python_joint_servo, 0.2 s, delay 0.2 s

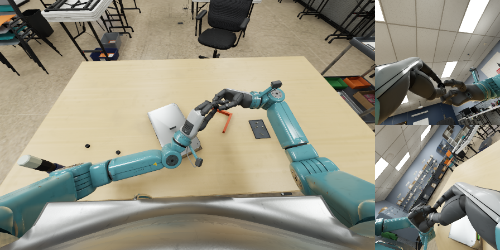R joints 30 24 -14 80 118 -85 18, 430 -113 1020, -65 76 11, 74 66 -13, 6, tips 15 31 124, 16 61 125, 6 44 67. L joints 34 20 -78 101 -109 -46 140, 417 -101 1023, 66 -74 -8, -15 -2 -99, 6, tips 15 -32 125, 15 -61 126, 7 -44 68. Torso joints 326. Base. Head -1 58. Camera 131 -2 1368, 53 -1 -85, -2 -100 0
right.servo_j([0.525, 0.424, -0.251, 1.396, 2.054, -1.484, 0.318])
right.gripper.move(0.006)
right.move_thumb(0.015, 0.031, 0.124)
right.move_index(0.016, 0.061, 0.125)
right.move_middle(0.006, 0.044, 0.067)
left.servo_j([0.594, 0.349, -1.365, 1.769, -1.901, -0.803, 2.437])
left.gripper.move(0.006)
left.move_thumb(0.015, -0.032, 0.125)
left.move_index(0.015, -0.061, 0.126)
left.move_middle(0.007, -0.044, 0.068)
torso.move(0.326)
base.move(0.000, 0.000, 0.000)
head.move(-0.022, 1.007)

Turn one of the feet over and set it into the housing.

right.gripper.move(0.011)
right.move_thumb(0.015, 0.029, 0.125)
right.move_index(0.016, 0.063, 0.126)
left.gripper.move(0.000)
left.move_thumb(0.016, -0.038, 0.123)
left.move_index(0.016, -0.055, 0.124)
left.move_middle(0.006, -0.044, 0.068)
